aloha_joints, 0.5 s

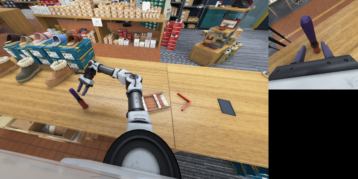R joints -5 81 -90 64 -46 83 91, 594 471 164, -70 35 -62, 45 89 0, 52. Torso joints 665. Base. Head 9 50. Camera 246 12 692, 64 10 -77, 16 -99 0
[-0.094, 1.417, -1.564, 1.110, -0.803, 1.448, 1.587, 0.47, 0.665, 0.000, 0.000, 0.000, 0.156, 0.871]

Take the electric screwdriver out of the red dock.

[-0.117, 1.369, -1.598, 1.180, -0.837, 1.343, 1.618, 0.47, 0.665, 0.000, 0.000, 0.000, 0.156, 0.871]
